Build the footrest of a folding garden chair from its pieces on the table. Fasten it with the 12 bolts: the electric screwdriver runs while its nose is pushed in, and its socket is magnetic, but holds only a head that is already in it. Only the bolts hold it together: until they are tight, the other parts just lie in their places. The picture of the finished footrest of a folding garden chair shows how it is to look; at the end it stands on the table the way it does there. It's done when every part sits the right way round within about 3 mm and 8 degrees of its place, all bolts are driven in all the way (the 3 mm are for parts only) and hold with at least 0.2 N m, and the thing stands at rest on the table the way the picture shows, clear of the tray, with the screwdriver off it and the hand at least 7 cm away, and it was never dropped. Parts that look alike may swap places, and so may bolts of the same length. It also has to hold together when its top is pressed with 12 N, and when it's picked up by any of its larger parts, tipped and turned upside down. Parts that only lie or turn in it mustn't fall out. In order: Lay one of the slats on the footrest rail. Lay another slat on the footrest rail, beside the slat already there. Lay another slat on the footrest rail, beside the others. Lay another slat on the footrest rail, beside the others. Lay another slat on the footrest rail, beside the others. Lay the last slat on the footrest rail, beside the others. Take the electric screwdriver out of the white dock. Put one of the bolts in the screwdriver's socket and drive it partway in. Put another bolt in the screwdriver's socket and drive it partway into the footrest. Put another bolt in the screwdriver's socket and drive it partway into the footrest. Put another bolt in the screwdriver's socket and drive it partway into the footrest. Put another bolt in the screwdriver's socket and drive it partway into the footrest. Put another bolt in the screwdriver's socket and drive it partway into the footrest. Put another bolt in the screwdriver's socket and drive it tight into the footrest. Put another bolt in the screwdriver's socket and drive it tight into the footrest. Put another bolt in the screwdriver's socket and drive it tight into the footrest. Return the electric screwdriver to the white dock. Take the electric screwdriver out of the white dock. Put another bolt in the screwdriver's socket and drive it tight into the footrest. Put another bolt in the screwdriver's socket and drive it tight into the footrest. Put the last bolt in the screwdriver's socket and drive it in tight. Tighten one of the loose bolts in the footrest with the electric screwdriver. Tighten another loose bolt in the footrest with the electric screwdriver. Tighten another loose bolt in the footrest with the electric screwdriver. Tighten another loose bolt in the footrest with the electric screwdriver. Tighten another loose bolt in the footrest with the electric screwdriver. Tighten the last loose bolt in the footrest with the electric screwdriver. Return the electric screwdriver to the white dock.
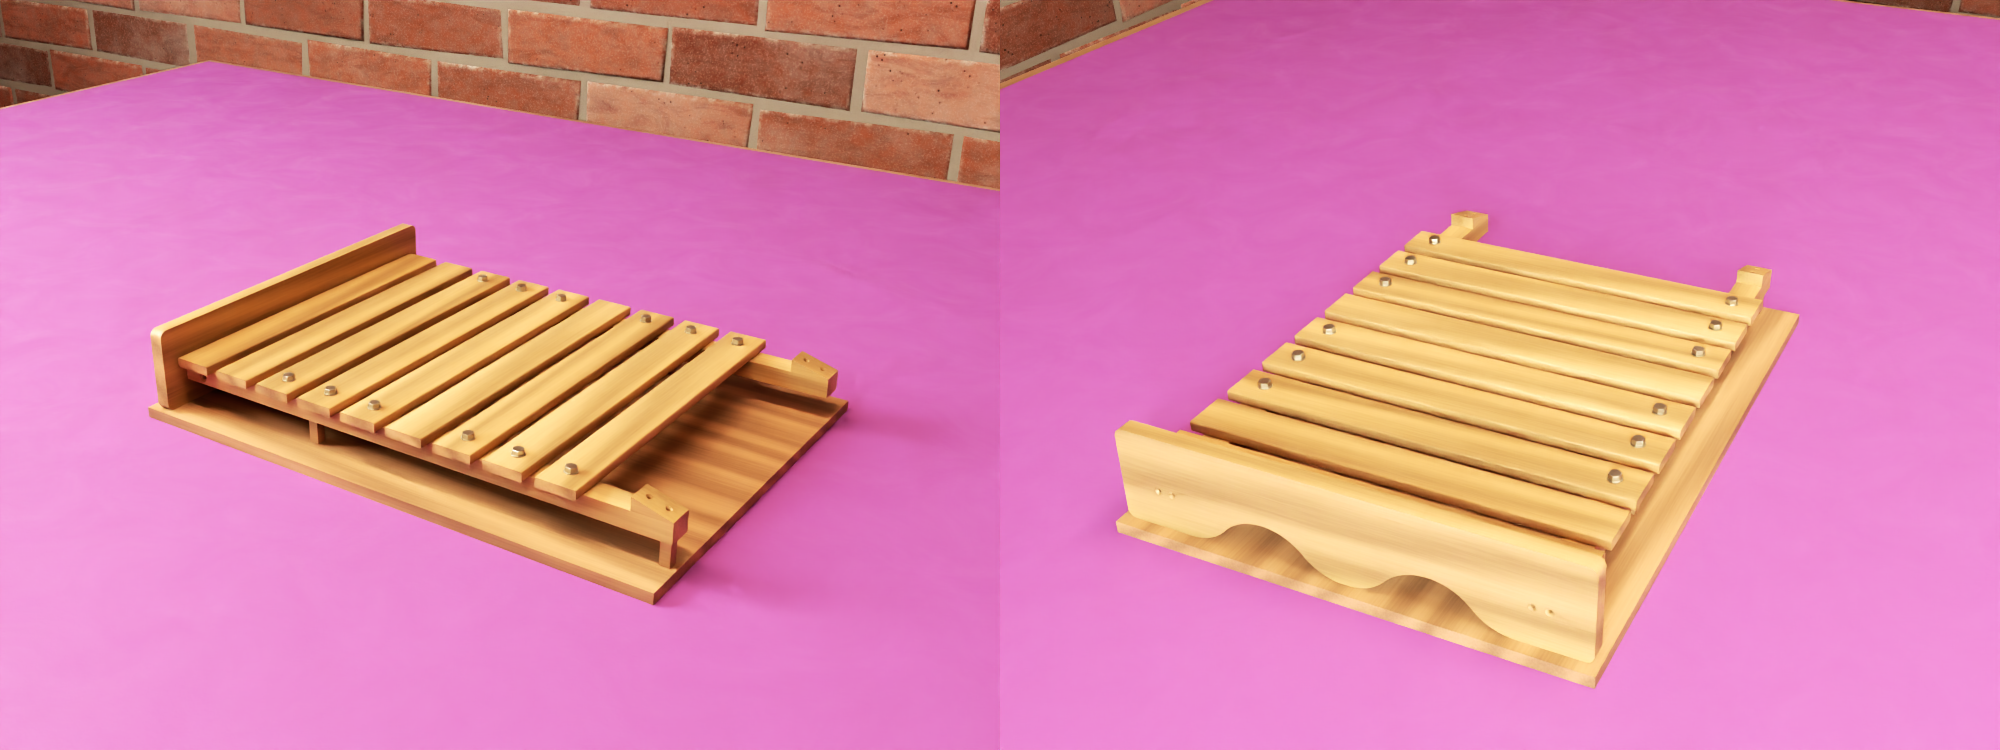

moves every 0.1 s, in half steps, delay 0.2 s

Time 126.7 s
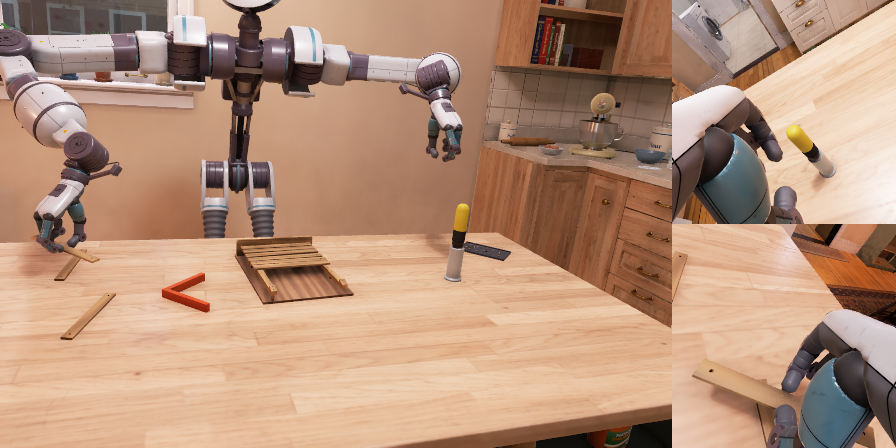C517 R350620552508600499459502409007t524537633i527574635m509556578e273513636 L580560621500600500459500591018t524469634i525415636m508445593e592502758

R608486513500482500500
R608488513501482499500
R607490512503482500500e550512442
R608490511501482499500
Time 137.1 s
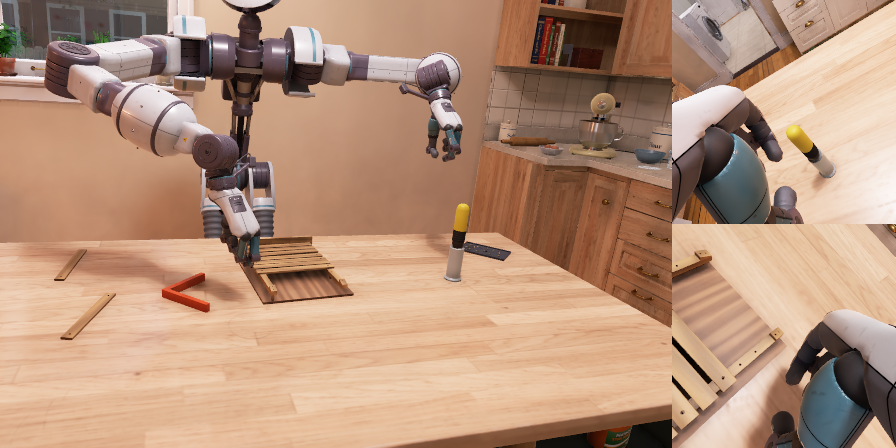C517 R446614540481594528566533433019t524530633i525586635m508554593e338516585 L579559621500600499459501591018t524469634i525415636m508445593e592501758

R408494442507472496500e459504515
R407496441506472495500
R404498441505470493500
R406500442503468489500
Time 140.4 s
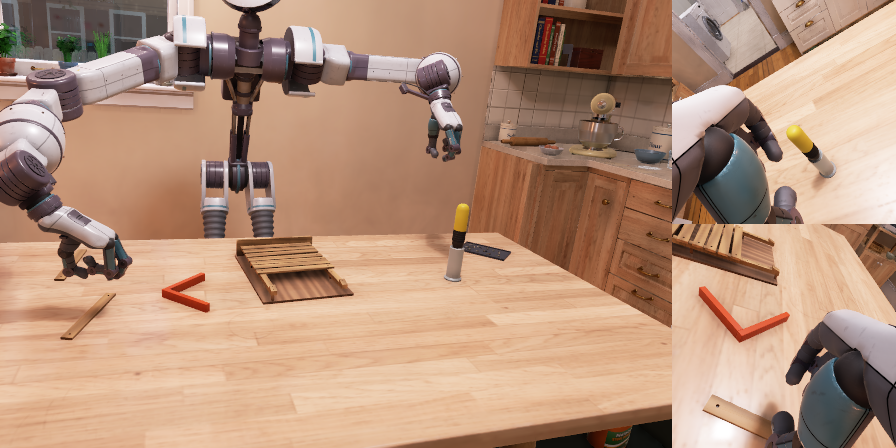C517 R385618504500599512600500499019t524530633i525586635m508554593e325534594 L579559621500600499459501591018t524469634i525415636m508445593e592501758

R496566480e560530484
R495568486
R496556493
R499538499
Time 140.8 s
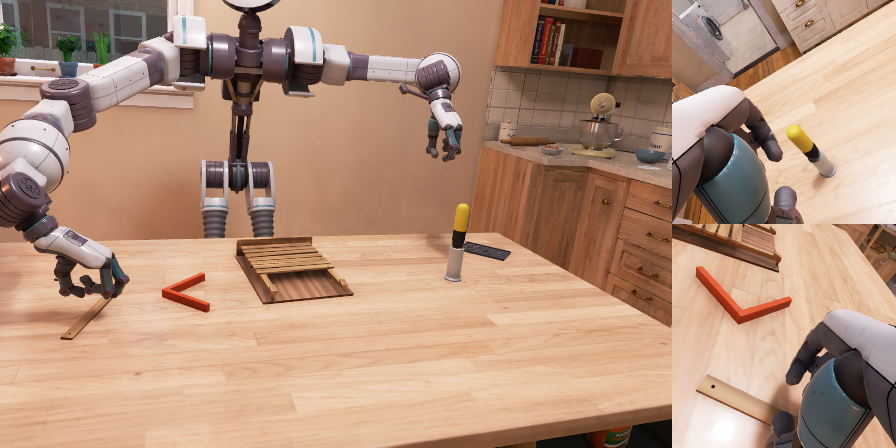C517 R384630501501599513600499499019t524530633i525586635m508554593e336540592 L580560621500600500459500591018t524469634i525415636m508445593e592502758

R499520499
R499512499
R499510499
hold
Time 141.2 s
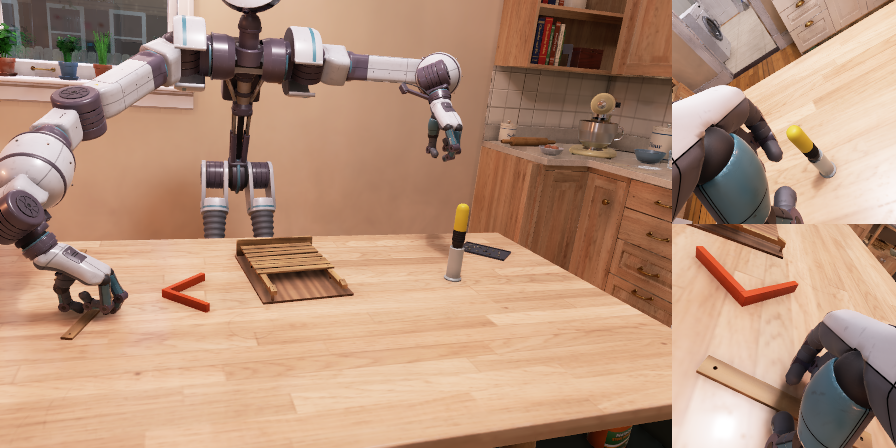C517 R384636500501599512600499499019t524530633i525586635m508554593e341543591 L579559621500600499459501591018t524469634i525415636m508445593e592501758

hold
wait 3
Ri499501500
hold
hold
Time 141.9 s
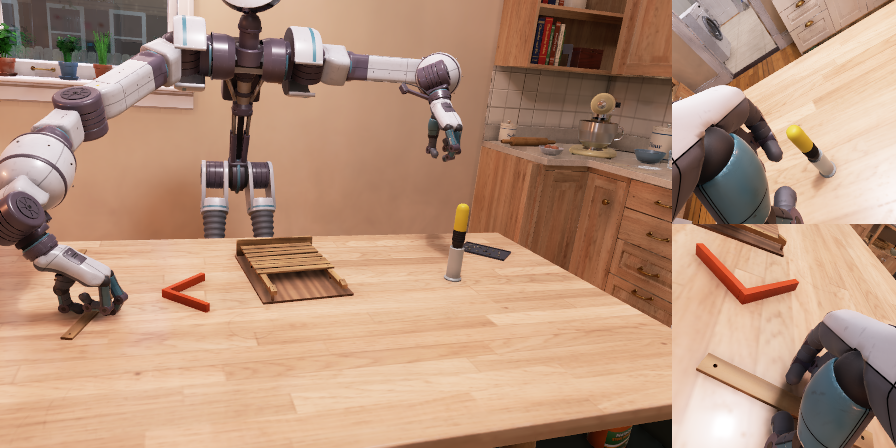C517 R384636500500599512600500499019t524530633i525586635m508554593e341543591 L580559621500600499459501591018t524469634i525415636m508445593e592502758

R500500500
Rt500503500i500497500
Rt500505500i501495500
hold
R500498500i501495500
Ri500496500
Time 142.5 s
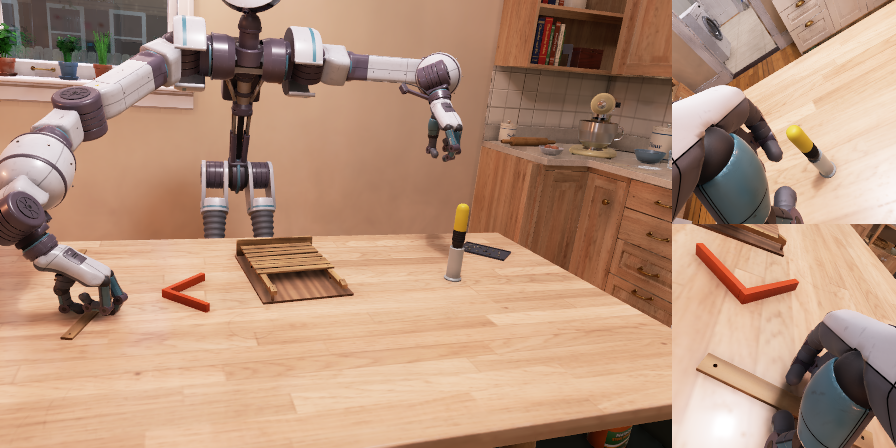C517 R384636500500599512600500499015t524533633i526583635m508554593e341543591 L579559621500600500459501591018t524469634i525415636m508445593e592502758

Rt500501500i500496500
Rt500502500i500496500
Rt500503500i501496500
Rt500503500i501496500
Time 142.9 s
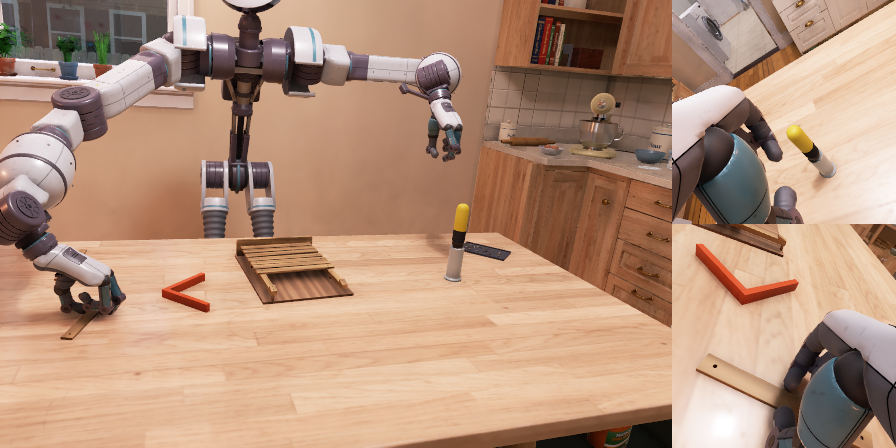C517 R384636500500599512600500499010t524536633i526578635m508554593e341543591 L580559621500600499459501591018t524469634i525415636m508445593e592501758

Rt500503500i501496500
Rt500499500i499500500
Rt500501499i500498499m500500499
Rt500504498i500496498m500499496
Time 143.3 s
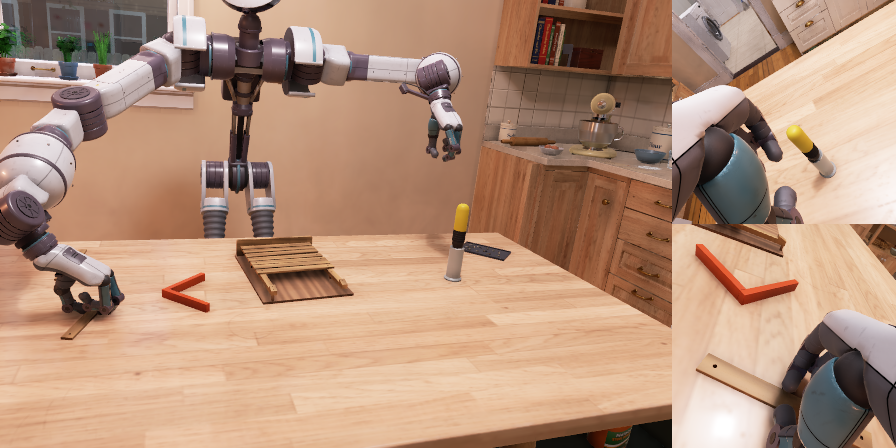C517 R384636500500599512600500499007t524537633i527575635m509554593e341543591 L580559621500600500459501591018t524469634i525415636m508445593e592501758

hold
Rt500506498i501495498m500500496
Rm500500496
Rm500500496
Rm500500496
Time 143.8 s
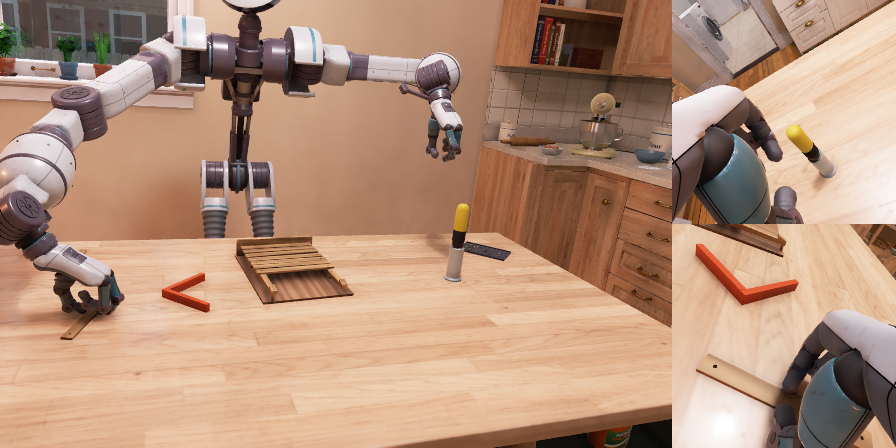C517 R384636500500599512600500499006t524538633i527575635m509554588e341543591 L580559621500600500459501591018t524469634i525415636m508445593e592501758

Rm500500496
R501496501m500500496
R508484503m500500496
R521470508504502504500m500501497
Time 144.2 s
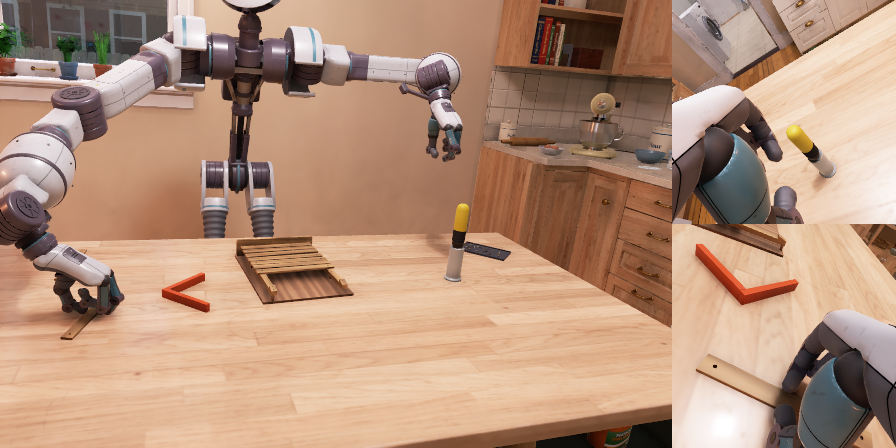C517 R384636500500599512600500499006t524538633i527575635m509554583e340543591 L580560621500600500459501591018t524469634i525415636m508445593e592502758

R536462516512506513500m500501498
R552462523518510524500m500502498e508460485
R562466528521514530500
R570468531518516532500
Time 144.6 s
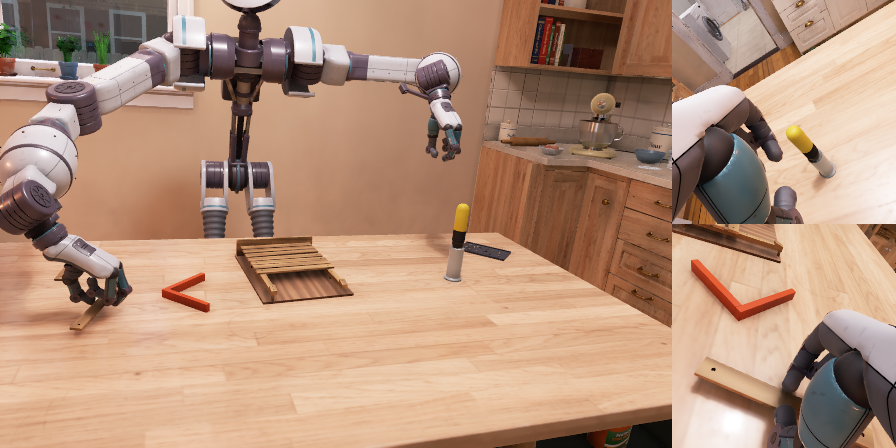C517 R390629504493598519600508496007t524538633i527575635m509555579e338538590 L579559621500600500459501591018t524469634i525415636m508445593e592502758

R576470537515518532500
R583472542509520532500e524458484
R589474546504522531500t501505498
R596472551500522530500
